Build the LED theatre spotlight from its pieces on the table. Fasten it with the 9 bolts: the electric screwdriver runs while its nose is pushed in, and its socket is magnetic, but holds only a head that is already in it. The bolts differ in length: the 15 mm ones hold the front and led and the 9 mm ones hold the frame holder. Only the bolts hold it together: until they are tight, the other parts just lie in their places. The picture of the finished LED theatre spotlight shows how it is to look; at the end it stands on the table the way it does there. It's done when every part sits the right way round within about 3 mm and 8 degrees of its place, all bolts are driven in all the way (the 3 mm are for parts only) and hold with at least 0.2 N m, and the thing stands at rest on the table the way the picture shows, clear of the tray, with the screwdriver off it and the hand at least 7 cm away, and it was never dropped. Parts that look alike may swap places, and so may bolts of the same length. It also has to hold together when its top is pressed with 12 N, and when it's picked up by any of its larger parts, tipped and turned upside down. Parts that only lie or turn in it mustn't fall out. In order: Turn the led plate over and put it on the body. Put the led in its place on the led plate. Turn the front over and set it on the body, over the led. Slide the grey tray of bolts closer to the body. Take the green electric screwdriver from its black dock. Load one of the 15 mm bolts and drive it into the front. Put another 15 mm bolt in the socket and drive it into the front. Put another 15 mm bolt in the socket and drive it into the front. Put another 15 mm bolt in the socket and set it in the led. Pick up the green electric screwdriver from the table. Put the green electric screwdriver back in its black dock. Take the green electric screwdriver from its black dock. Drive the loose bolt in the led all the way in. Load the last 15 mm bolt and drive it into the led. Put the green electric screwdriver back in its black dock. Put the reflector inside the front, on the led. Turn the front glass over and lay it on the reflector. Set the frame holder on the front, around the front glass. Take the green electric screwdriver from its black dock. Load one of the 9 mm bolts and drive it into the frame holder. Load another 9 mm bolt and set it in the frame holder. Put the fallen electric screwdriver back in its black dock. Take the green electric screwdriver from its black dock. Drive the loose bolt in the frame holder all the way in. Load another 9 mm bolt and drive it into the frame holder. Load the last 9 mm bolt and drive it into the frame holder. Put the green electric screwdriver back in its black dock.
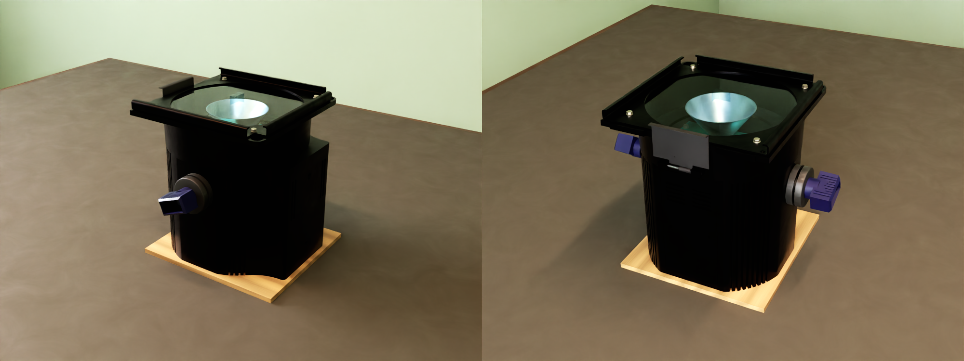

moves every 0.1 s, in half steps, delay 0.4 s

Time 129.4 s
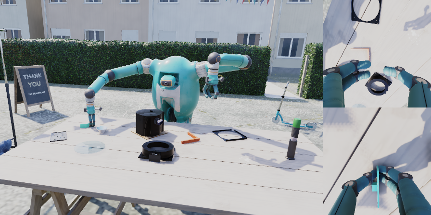C515 R373640645500600501549501413000t500493646i512509646m488508647e394557712 L574570580500600500537500407024t500521629i512480631m488479630e634517625

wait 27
Lt500506506i500494506m500494506
Lt500522516i500478515m500478515
Lt500539517i500459516m500459516
Lt500541510i500455509m500455509
Lt500530502
Lt500518498i500484498
Lt500509498m500495499
hold
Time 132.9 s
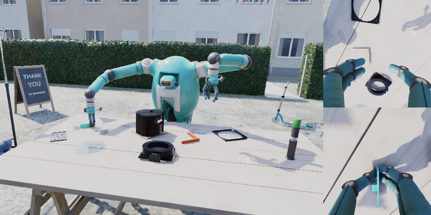C515 R373640645500600501549501413000t500493646i512509646m488508647e394557712 L574570580500600500537500407066t500542645i512459646m488458645e634517625

hold
hold
hold
hold
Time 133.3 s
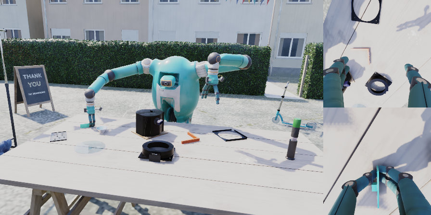C515 R373640645500600501549501413000t500493646i512509646m488508647e394557712 L574570580500600500537500407126t500574646i512427647m488427647e634517625

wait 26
Rt500510495
hold
hold
R500496500
R500486500e496486502
R500468500500506497500
R504442498497522491500
R510420492493536485500
R521408490495546479500
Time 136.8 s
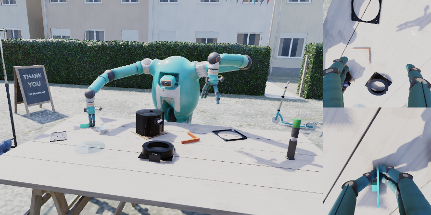C515 R373640645500600501549501413000t500493646i512509646m488507647e394556712 L574570580500600500537500407126t500575646i512426647m488426647e634517625

R532412488497552476500
R547422482498554474500
R562436475499552473500e497476505 L493500503t500493500i500507500m500507500
R575446469502552470500 L480496508500498503500t500488500i500512500m500512500
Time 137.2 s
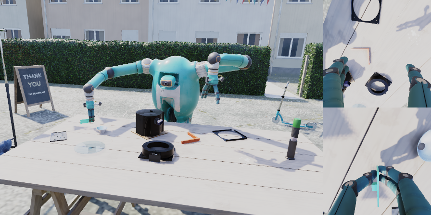C515 R374628644506600497535496407000t500493646i512508646m488507647e392550715 L574570580500600500537500407126t500575646i512426647m488426647e634517625

R582452467505552469500 L456490514501498506500t500489500i500511500m500511500
R586452465507550469500 L430484520504498508500t500491499i500511499m500511499e471498475
R586450465509550470500 L410478525505496511500t500493500i500511500m500511500
R584448466512550469500 L401476531506496512500t500494500i500511500m500511500
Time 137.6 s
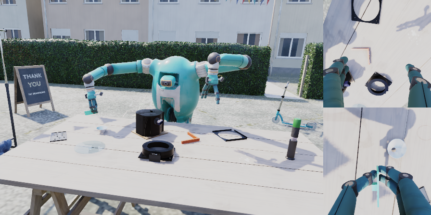C515 R385611640522597490495491400000t500493646i512508646m488507647e390544718 L574570580500600500537501407126t500574646i512428647m488428647e633517625

R587450470514548466500 L400480535506496512500t500494500i500512500m500512500
R588446468515546464500 L401476534505496513500t500493500i500512500m500512500
R587448466517546465500e500492486 L398476534505496513500t500492500i500512500m500512500
R586452465518544464500 L397480533508496513500t500492500i500512500m500512500e438498467
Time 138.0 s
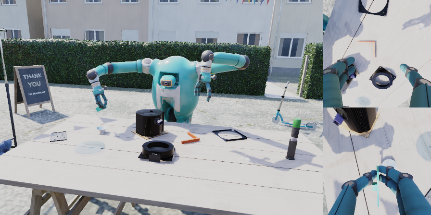C515 R404599633538591483457501410000t500493646i512508646m488507647e391542717 L559566585494600502539505408099t500560646i512444647m488444647e628517620

R584460463521542463500 L397482533508496513500t500491500i500512500m500512500
R584462463522542462500 L397478533505496513500t500491500i500512500m500512500
R588472464525540461500 L396482535506496512500t500491500i500512500m500512500
R591476464525538461500 L397480533506496512500t500489500i500512500m500512500
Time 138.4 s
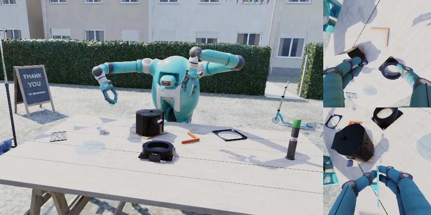C515 R423588625553582477432525431000t500493646i512508646m488507647e391542714 L537561592485599506541512410077t500552646i512458647m488458647e616518612

R594478463527536461500e511510466 L398478534508496513500t500488500i500512500m500512500
R592480462529534459500 L398478531508496513500t500488500i500506500m500506500
R591478461529532459500 L407490528506496512500t500487500i500505500m500505500
R590478462530528460500 L428518523t500487500
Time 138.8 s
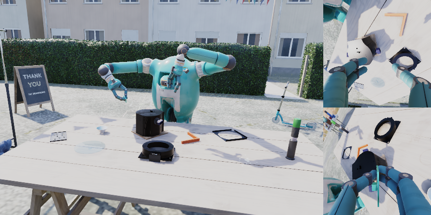C515 R442580617566569471426555461000t500493646i512508646m488507647e393543708 L514557600476596511542521412052t500541646i512472647m488472647e600517606

R579480467528524463500 L454542517501500506500t500496499i500505499m500505499
R559484475521518473500 L473546511t500489496i500510497m500510497
R536488486511510484500 L485534507t500485493i500514495m500514495
R516494494505504493500 L494518505t500488495i500509496m500509496
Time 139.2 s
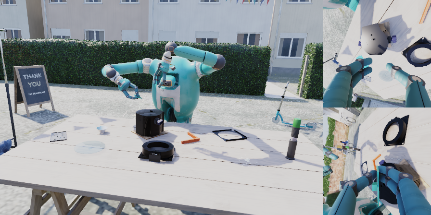C515 R463575609577554466440580493000t500493645i512508646m488507647e396546700 L492553607468593516543529414028t500527646i512482647m488482647e583517603

Lt500504503i500493502m500493502
hold
hold
hold
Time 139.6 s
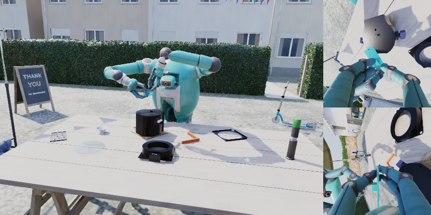C515 R476571603582544463458590514000t500493645i512508646m488507647e399548694 L485561609465592516542531415005t500513643i512491644m488491644e578522602

hold
hold
hold
hold
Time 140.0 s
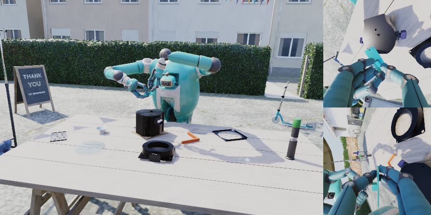C515 R477571603582543463459590515000t500493645i512508646m488507647e399548693 L485562610465592516542531415013t500516645i512486646m488486646e578522602

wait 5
Rm500490495
hold
hold
Rm500490496
hold
hold
hold
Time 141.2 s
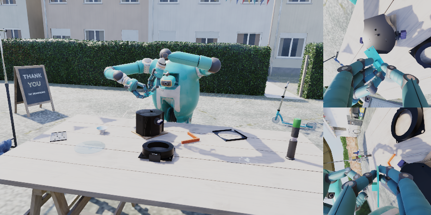C515 R477571603582543463459590515000t500493645i512508646m488507647e399548693 L485562610465592516542531415015t500517645i512485646m488485646e578522602

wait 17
Rt500510496
L500504500
L498512499497504500500
L496518499497506500500
L493520503
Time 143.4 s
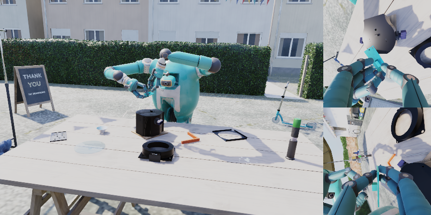C515 R477571603582543463459590515000t500493645i512508646m488508647e399548693 L485562610465592516542531415015t500517645i512485646m488485646e578522602

L493518503
L496516502
L496512502
hold
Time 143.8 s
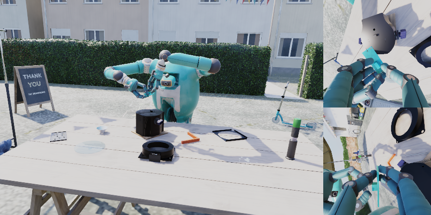C515 R477571603582543463459590515000t500493646i512508646m488508647e399548693 L484564610466593516540530413015t500517645i512485646m488485646e578523601

Rm500489495
Lt500498500i500502500m500502500
Lt500498499i500501500m500501500
Ri500493497 Lt500494498i500504499m500504499
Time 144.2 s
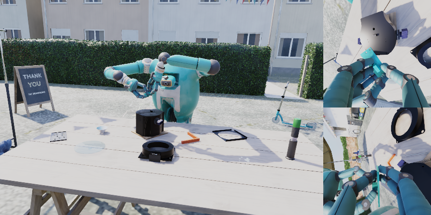C515 R477571603582543463459590515000t500493646i512508646m488508647e399548693 L483568610465593516540530413015t500517645i512485646m488485646e577525601

Lt500491497i500506498m500506498
Lt500490496i500507497m500507497
R500500500 Li500505498
Lm500505498
Rt500510495 Lt500493498m500505499
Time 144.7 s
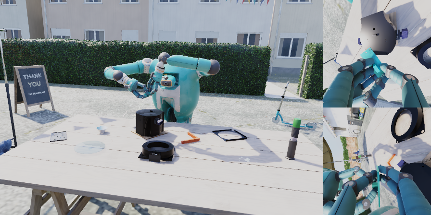C515 R477571603582543463459590514000t500493646i512508646m488508647e399548693 L483568610465593516540530413013t500516645i512486646m488486646e577525601

Li500502500m500505499
hold
Lt500496498i500502500m500506498
Lt500495498i500502500m500507498
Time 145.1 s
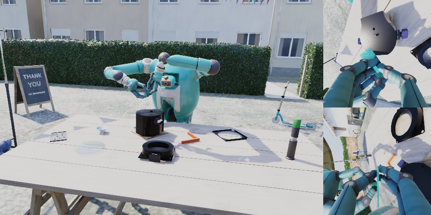C515 R476571603582543463459590514000t500493646i512508646m488507647e399548694 L483568610465593516540530413001t500509642i512492644m488490644e577525601

hold
hold
Li500501500
Lt500495498
Lm500507497
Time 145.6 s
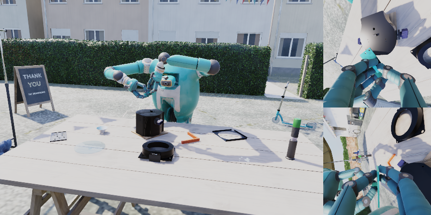C515 R477571603582543463459590514000t500493646i512508646m488507647e399548694 L483568610465592516540530413000t500508643i512495644m488490645e577525601

Li500501500
hold
hold
hold
Lm500508497
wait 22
Rt500505498i500497499m500495498
Rt500499500i500501500m500501500
Rt500498500i500502500m500502500
Rt500497500i500503500m500503500
Rt500497500i500504500m500503500
Rt500491500i500508500m500508500 Lt500495499
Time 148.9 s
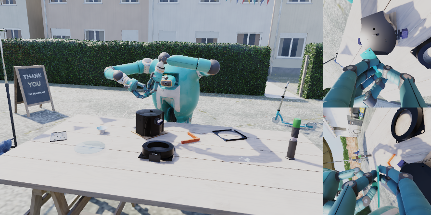C515 R477571603582543463459590514000t500493646i512508646m488508647e399548693 L483568610465592516540530413000t500508643i512496644m488491645e577525601

Rt500490500m500508500
Lm500509497
Lt500494498i500502500
Lm500510496
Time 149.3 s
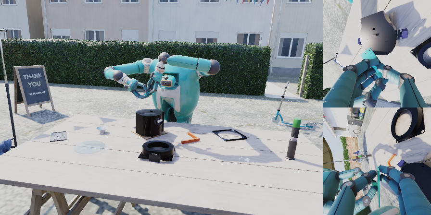C515 R477571603582543463459590515005t500489646i512512646m488511647e399548693 L483568610465593516540530413000t500508643i512496644m488491645e577525601

R492498501e497492505 Li500502499
R479492502 Lt500493497i500502499m500511496
R464484506
R454480510
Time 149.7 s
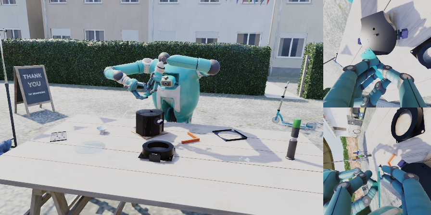C515 R477571603582543463459590515021t500480646i512518646m488518647e399548693 L483568610466593516540530413000t500508644i512496644m488490646e577525601

R455478508
R462482505
R476490503
R490496500
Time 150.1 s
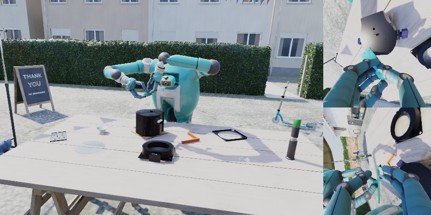C515 R472569604582543463459590515022t500480646i512518646m488519647e398547695 L483568610465592516540530413000t500507644i512497644m488491646e577525601

hold
Lm500511495
hold
hold
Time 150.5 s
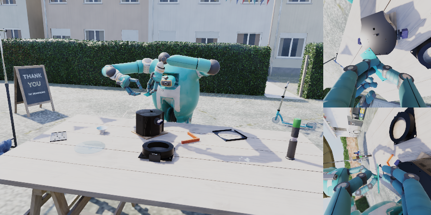C515 R464565605582543463459590514022t500480646i512518646m488519647e396545699 L483568610465593516540530413000t500507644i512497644m488491646e577525601

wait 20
Lt500494498
hold
hold
Lt500493497i500502499m500512495
hold
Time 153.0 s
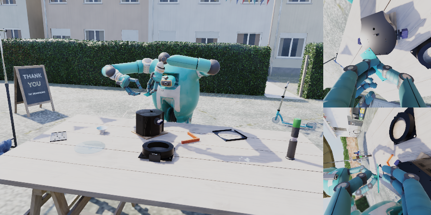C515 R464565605582543463459590515022t500480646i512518646m488519647e396545699 L483568610465593516540530413000t500507644i512497644m488491646e577525601

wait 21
R495500504 L506502499497504500500
R484500513503500507500 L521508498494516498500
R469500527505500513500 L541516494488532496500
R450500543511500522500 L567526491480554493500
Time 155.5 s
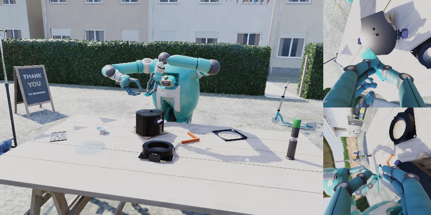C515 R464565605582543463459590515022t500480646i512518646m488519647e396545699 L483568610465593516540530413000t500508645i512497644m488491646e577525601

R436504558515500530500 L588536488474570492500
R427504563515500535500 L598540488475578490500
R424506567516500536500e487442550 L601540488478582487500
R422506567516500536500 L601538488480584486500
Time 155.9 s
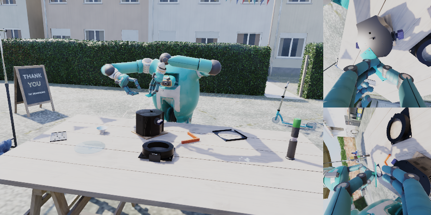C515 R460565608580548464455588516022t500479646i512518646m488519647e395543701 L488570609469594515529525407000t500508645i512497644m488491646e580525601

R420504566516498536500 L600536489485584487500
R422502567516498536500 L598536488489582485500e557498516
R422502567518500537500 L590534487490576486500
R424502564518500537500 L566526490495558489500
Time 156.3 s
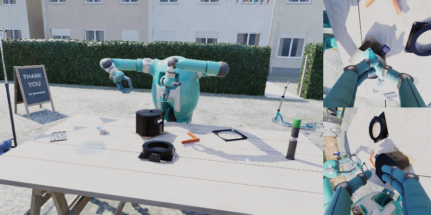C515 R445567622565570470435572526022t500479646i512518646m488519647e391531712 L509578607483598511475507404000t500508645i512497644m488491646e593528602

R424502559516500536500 L539516493499536492500
R423502561516500536500 L518508495498516496500
R422502563516500536500
R424502564518500534500 L500498500500500500500
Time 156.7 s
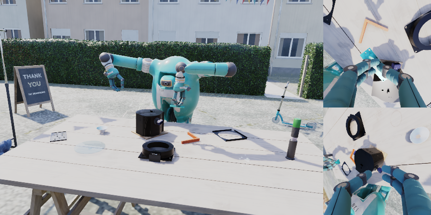C515 R427568637544588480419548533022t500479646i512518646m488519647e391523722 L530586604498600507424503435000t500508645i512497644m488491646e606528606

R432504560515500530500
R448504544510500524500
R466504528507498515500
R486502512
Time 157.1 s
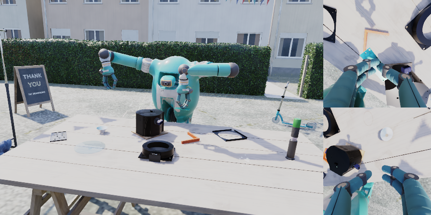C515 R409569650519598491409521537022t500479646i512518646m488519647e391518730 L536589603503600505415505448000t500508645i512497644m488491646e609529607

R496502502502500504500
hold
R501500498500500500500
hold
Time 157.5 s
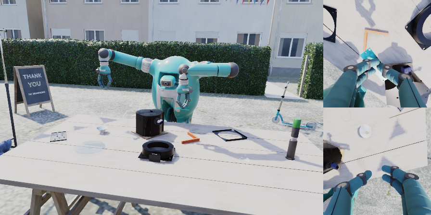C515 R397569661501600499407501538022t500479646i512518646m488519647e392516736 L536588603503600506415505448000t500508645i512497644m488491646e608529607

hold
hold
hold
B500500498
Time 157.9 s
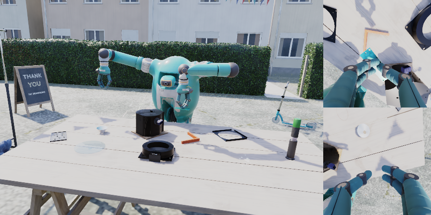C515 R397570661500600500407500538022t500479646i512518646m488519647e392516735 L536588603503600506415505448000t500508645i512497644m488491646e608529607

B499499490
B498499477
L499500502 B497498463
B496497450
B495496440
B494496433
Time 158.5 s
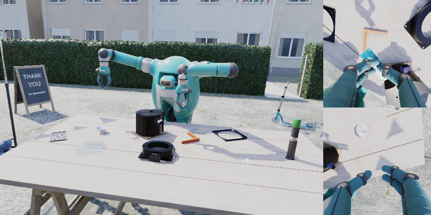C515 R396570664500600500408500539022t500479646i512518646m488519647e392516737 L533588603503600506414505450000t500508645i512497644m488491646e607529606

B494496428
R502500501 B494496427
B494496430
B494497436
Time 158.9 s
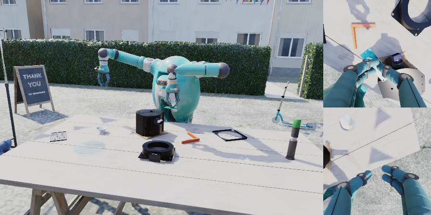C515 R389570687500600500416500554022t500479646i512518646m488519647e396516758 L516588606504600505407505464000t500508645i512497644m488491646e591529598

B495497444
B496497455
B497498468
B499499482
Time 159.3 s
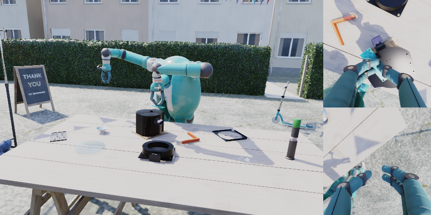C515 R387570721500600500429500570022t500479646i512518646m488519647e409516789 L493588614505600504401505485000t500508645i512497644m488491646e564529590

hold
hold
hold
hold
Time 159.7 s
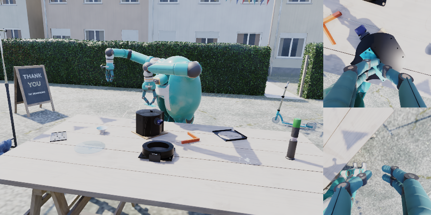C515 R389570740500600500438500579022t500479646i512518646m488519647e421516807 L481588621505600503400505497000t500508645i512497644m488491646e546529588

hold
hold
hold
hold
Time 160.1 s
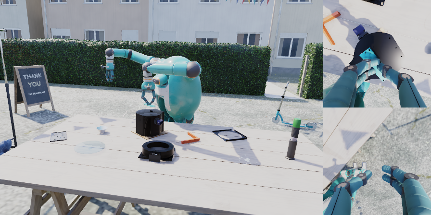C515 R389570740500600500439500579022t500479646i512518646m488519647e422516808 L480588621505600503400505498000t500508645i512497644m488491646e545529587

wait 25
Lm500512494
hold
hold
hold
hold
L500502500
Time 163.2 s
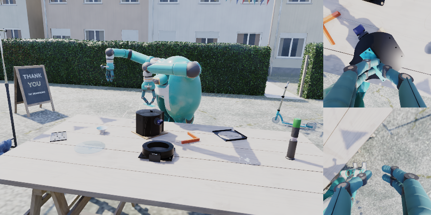C515 R389570740500600500439500579022t500479646i512518646m488519647e422516808 L480588621505600503400505498000t500508645i512497644m488491646e545529587

L498522503499500502500
L494546508
L495550507499500502500
L498538503
L500520500
hold
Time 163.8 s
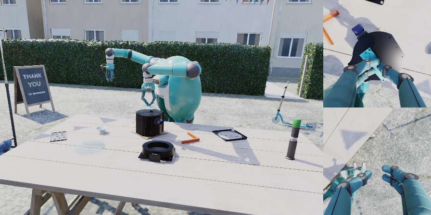C515 R389570740500600500439500579022t500479646i512518646m488519647e422516808 L480592621505600503400505498000t500508645i512497644m488491646e545530587

hold
hold
hold
hold
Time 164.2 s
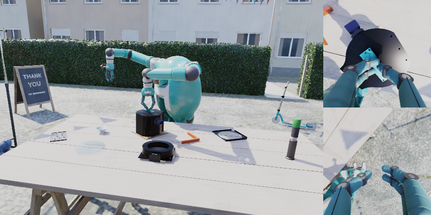C515 R389570740500600500439500579022t500479646i512518646m488519647e422516808 L479599622504600503400504497000t500508645i512497644m488491646e544534587

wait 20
L500504500
L500508500499500502500
L500512500
L500512500m500511495
L500512500
L502510501
hold
